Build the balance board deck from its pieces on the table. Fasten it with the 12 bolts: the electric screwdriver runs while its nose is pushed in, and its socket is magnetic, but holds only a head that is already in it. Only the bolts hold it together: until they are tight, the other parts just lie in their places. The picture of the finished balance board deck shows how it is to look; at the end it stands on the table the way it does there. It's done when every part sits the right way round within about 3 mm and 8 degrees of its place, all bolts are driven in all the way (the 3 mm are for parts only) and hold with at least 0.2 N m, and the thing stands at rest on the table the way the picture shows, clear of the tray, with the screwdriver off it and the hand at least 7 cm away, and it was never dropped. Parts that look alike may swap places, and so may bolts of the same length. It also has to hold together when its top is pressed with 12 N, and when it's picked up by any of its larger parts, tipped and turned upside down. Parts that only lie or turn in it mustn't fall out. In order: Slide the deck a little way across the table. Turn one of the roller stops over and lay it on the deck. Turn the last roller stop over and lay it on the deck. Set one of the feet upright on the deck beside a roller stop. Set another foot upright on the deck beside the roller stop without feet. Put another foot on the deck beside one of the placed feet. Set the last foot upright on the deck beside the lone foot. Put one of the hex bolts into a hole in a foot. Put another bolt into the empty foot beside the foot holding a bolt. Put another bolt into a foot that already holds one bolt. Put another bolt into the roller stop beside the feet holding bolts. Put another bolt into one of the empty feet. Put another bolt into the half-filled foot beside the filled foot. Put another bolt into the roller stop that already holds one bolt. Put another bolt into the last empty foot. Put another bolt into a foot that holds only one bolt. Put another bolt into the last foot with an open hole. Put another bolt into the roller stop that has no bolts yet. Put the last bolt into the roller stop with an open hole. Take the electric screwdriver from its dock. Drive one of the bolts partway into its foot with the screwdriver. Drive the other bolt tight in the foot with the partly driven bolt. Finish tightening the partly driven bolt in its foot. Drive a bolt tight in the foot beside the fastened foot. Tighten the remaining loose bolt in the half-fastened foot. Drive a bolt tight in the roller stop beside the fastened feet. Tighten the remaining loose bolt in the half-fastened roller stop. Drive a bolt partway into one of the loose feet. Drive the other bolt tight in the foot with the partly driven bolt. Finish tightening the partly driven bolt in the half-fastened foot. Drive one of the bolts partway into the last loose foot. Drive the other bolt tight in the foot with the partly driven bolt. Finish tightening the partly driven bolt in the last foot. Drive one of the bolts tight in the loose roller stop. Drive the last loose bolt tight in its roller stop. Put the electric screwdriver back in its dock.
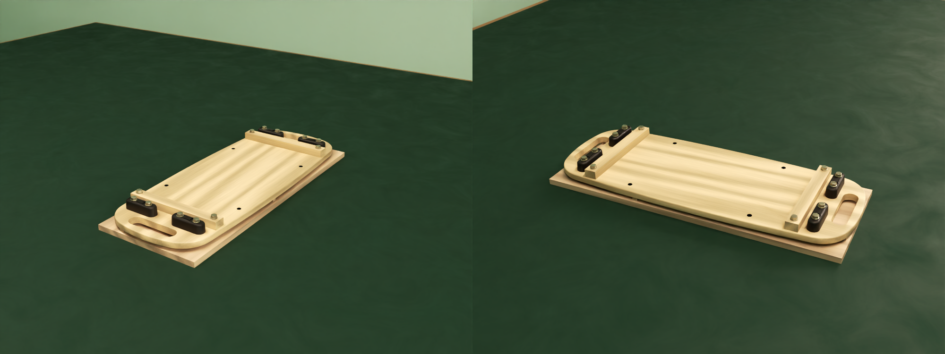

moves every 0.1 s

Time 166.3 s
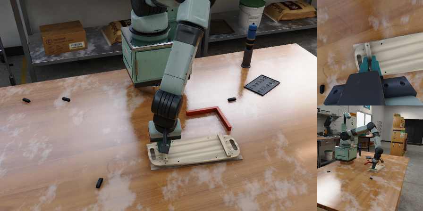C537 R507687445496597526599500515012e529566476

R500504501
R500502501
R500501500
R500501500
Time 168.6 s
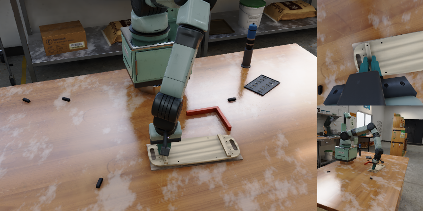C537 R507688444496597526599500515012e529568476

hold
R500501500
hold
R500501500
R500501500
R500501500
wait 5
R500501500500500500515
hold
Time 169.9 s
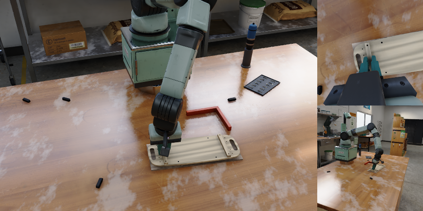C537 R507688444496597526599500515012e529568476

hold
hold
hold
hold
hold
hold
R500501500
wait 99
R500500500
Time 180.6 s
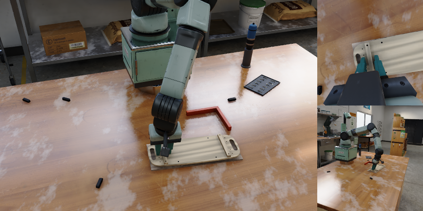C537 R507688444496597526599500515026e529568476

R500498500
R499494499
R498490497499502500500
R495487496499505501523
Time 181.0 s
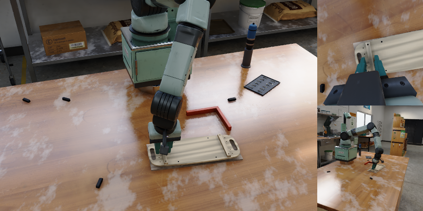C537 R507686443497597525599500515027e529567476

R492484495499509502500
R488484493498513502500
R485485491497516503500
R482487490497518503500
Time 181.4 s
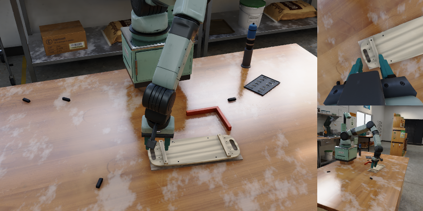C537 R501679440498597522600504494050e527563477

R483489491498519503500
R482490491498519503500
R481492490497520503500
R481493490497520503500
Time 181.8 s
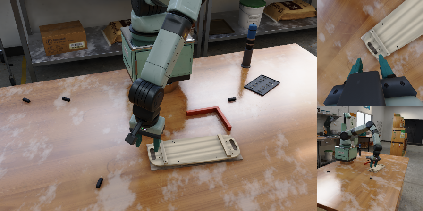C537 R494676436500598519594507467050e525562476

R481494490497519503500
R481494489497519503500
R481495489497520503500
R483497489498519503500
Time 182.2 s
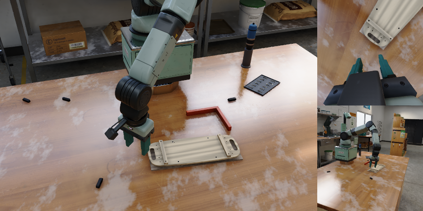C537 R487674432500599516583509445050e522563475

R483498490498519502500
R482499490497520502500
R481500491497520502500
R482501491497519502500
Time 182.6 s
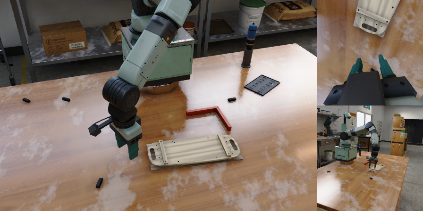C537 R479673428501599512561509422050e519566473

R483501491498519502500
R483502490498520502500
R482504489498520502500
R482505489497519502500
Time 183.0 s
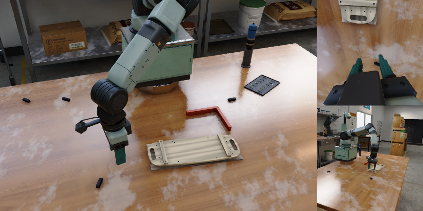C537 R472674424501600509537508407050e516570470

R482506490497519502500
R482506490497520501500
R482507490498520501500
R482509490498519501500
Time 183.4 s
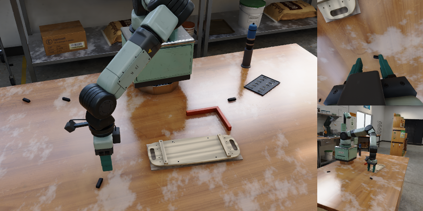C537 R464677419501600505509505401050e511575468

R483510490497519501500
R484511490497518501500
R486513491498516501500
R489514492498513501500
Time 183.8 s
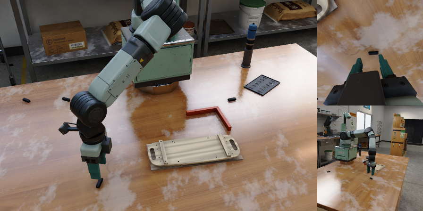C537 R458682416500600502485502401050e507581466

R491512495499510500500
R494508497499506500500
R498505498
hold
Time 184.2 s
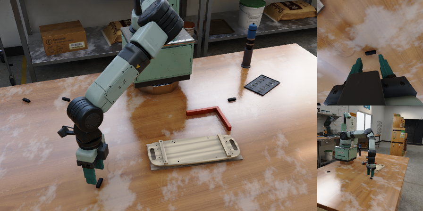C537 R456685414500600501477501403050e505585465

hold
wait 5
R500501500
hold
hold
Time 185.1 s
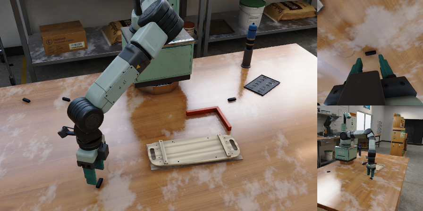C537 R456685414500600500478500403050e505585465

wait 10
R500501500500500499500
R501504500500500498500
R501507499499500497500
R500509498499499496500
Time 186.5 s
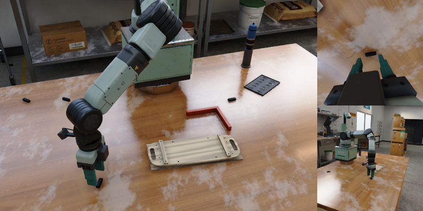C537 R457687414503600500478501403050e503586465

R499511498499499496500
R500512499499499496500
R500510500499500497500
R499508500
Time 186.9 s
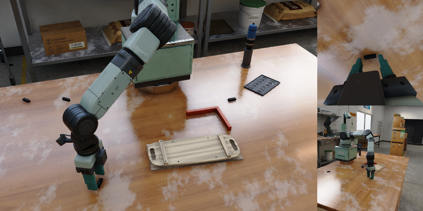C537 R456691414507600499479500402050e499589464

R499505500
R499503500
hold
hold
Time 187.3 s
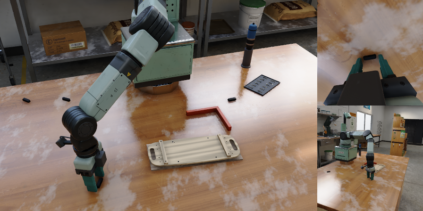C537 R456693414508600499479500402050e498590464

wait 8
R500500500500500500496
hold
R500500500500500500496
hold
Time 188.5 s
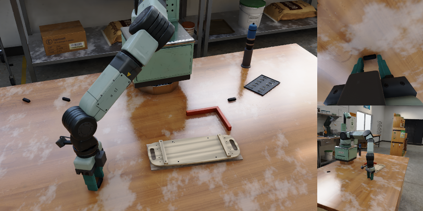C537 R456693414508600499479500402042e498590464

R500500500500500500496
hold
R500500500500500500496
hold
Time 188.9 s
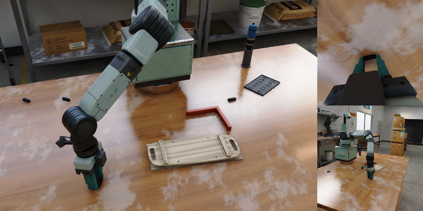C537 R456693414508600499479500402036e498590464

R500500500500500500496
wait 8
R500499500500500501500
R501498500501500502500
R501498500501500505500
R501498500502500509500
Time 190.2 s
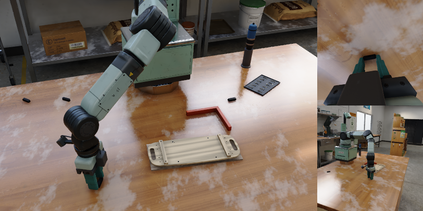C537 R456692414505600499479500402036e500590464

R501498500503500513500
R501497500504500516500
R501497500504500518500
R501498500504499519500
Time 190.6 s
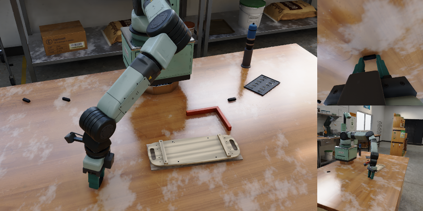C537 R456691414487599504478501402036e512593465

R501498499504499519500
R502498500504500519500
R502499500503500519500
R501499501503500519500
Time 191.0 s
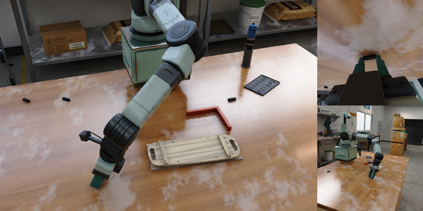C537 R457690414458590509479500402036e525603468

R501499500504500519500
R501499500504500519500
R502499499504500519500
R502499499503500518500
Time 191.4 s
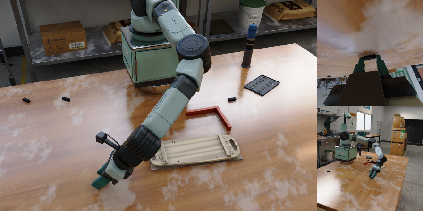C537 R458690413436576514479500402036e531616473

R501500500503500515500
R501500500503500511500
R500499500502500508500
R500499500501500505500
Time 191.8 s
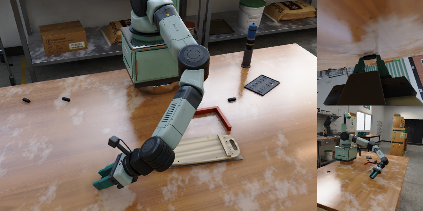C537 R458690413424563517479500402036e531624475

hold
hold
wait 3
R500501500
hold
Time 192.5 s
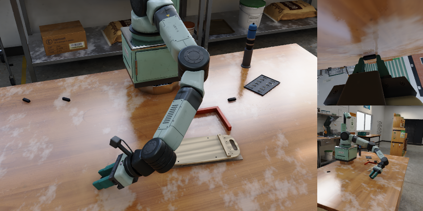C537 R458689413423561517479500402036e531625475

R500501500
R500501500
R500502500
hold
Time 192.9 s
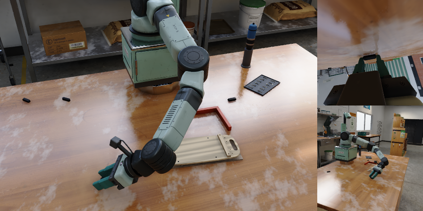C537 R458690413423561517479500402036e531626475

R500501500
R500501500
R500502500
hold
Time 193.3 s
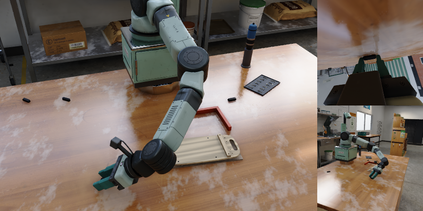C537 R458690413423561517479500402037e530626475

hold
hold
hold
hold
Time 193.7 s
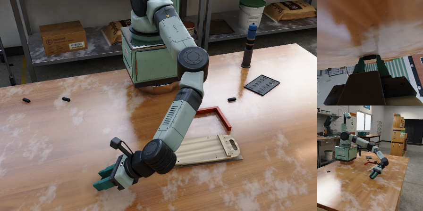C537 R458690413423561517479500402036e530626475

hold
R500501500500500500514e500507502
hold
hold
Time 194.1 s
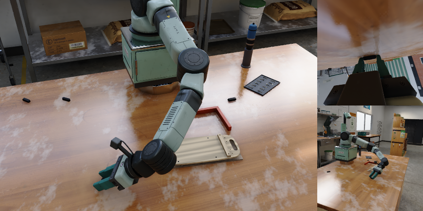C537 R458691413423561517479500402045e530628476

hold
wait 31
R500498500
R500496500
R500493500500500498500
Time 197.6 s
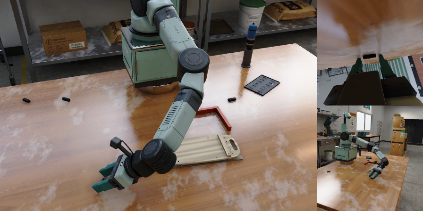C537 R458690413423561517479500402050e531627476

R500490500499500495500
R500486500498500492500
R501484500498500489500
R501484499497500486500
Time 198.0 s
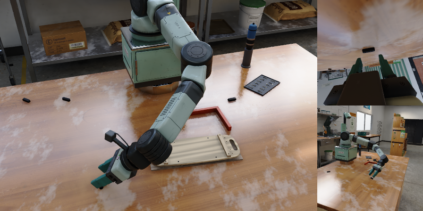C537 R458686413428567515479500402050e533620474

R501485499497500484500
R501488500496500482500
R501491500496500481500
R500494500496500481500
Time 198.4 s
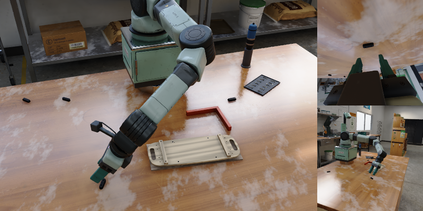C537 R459680413448585511479500402050e532605471

R500497500497500481500
R500502500497500481500
R500505500496501481500
R500508500496500481500
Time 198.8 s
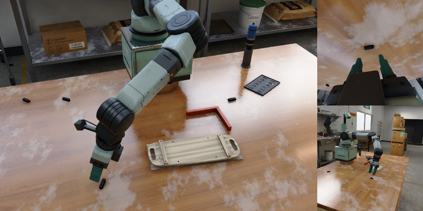C537 R459680413473596506479500402050e522593468

R500509500496500482500
R500509500497500485500
R501508500497500488500
R501506500498500491500
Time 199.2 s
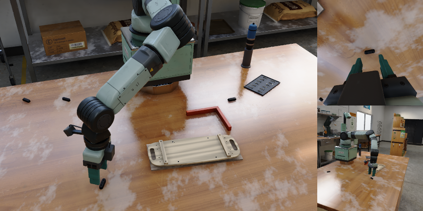C537 R459684413494600501479500402050e512589466

R500505501499500494500
R500503500500500497500
hold
hold
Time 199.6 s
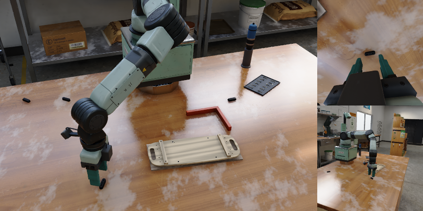C537 R459685413500600501479501402050e509589465

hold
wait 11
R500502500
R500505500
R500509501
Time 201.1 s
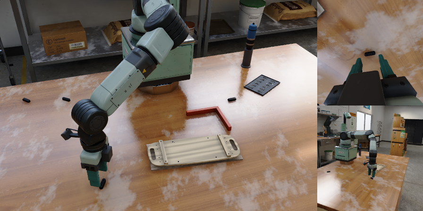C537 R459686413500600501479501402050e509589465

R500512500
R500512500
R500510500
R500507501
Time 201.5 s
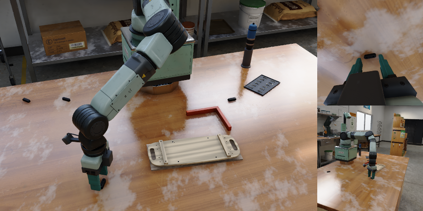C537 R459691413500600501479501402050e508592464

R500506500
R500504500
R500503500
hold
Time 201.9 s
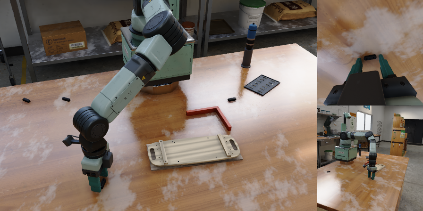C537 R459692413500600501479501402050e508593464

hold
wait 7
R500500500500499500492
hold
R500500500500500500492
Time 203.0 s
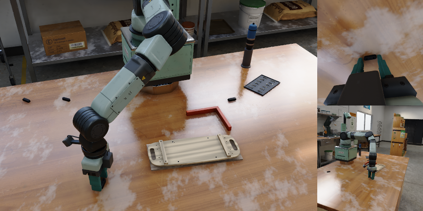C537 R459692413500600501480501402042e508593464

R500500500500500500492
R500500500500500500492
hold
hold
R500500500500500500492
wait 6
R500499500
R500498500
R502495501
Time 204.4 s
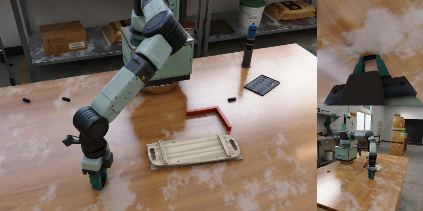C537 R459692413500600501480501402036e508593464

R505490503500499500500
R510485505500498500500
R517482508500496500500
R525481512500494500500
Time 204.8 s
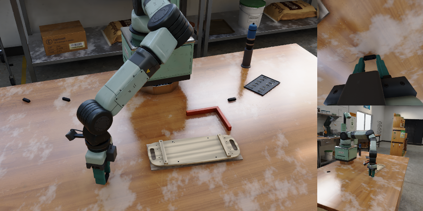C537 R463687415499600500482500402036e512588466

R534481516500492500500
R539483519500491500500
R544487521500490500500
R544492522501490500500
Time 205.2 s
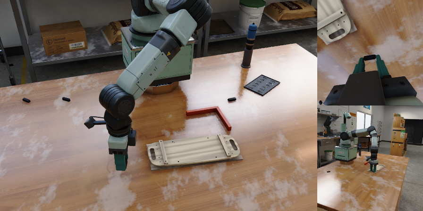C537 R476680422499600499493499400036e526577472

R544496521501489500500
R543499520501490500500
R539504518501491500500
R533508516500492500500
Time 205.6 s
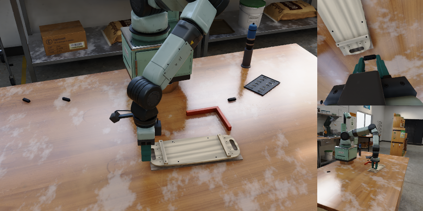C537 R496679431499600500509500400036e538571479

R523511512500495500500
R515511507500497499500
R507509503
R502507502
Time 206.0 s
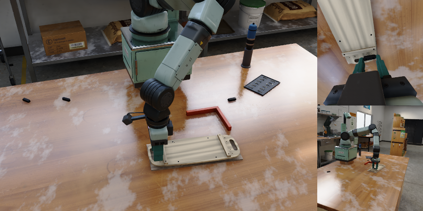C537 R503684434500600500515500401036e542572481

R500504501
R499503500
R500501500
hold
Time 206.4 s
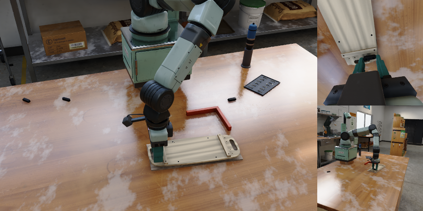C537 R502685434500600500514500401036e542572481

hold
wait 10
R499502500
R499505500500499500500
R499507501
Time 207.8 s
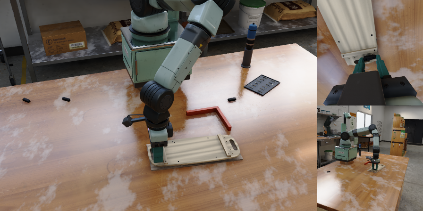C537 R502685434500600500515500401036e542573481

R499508501
R499506501
hold
hold
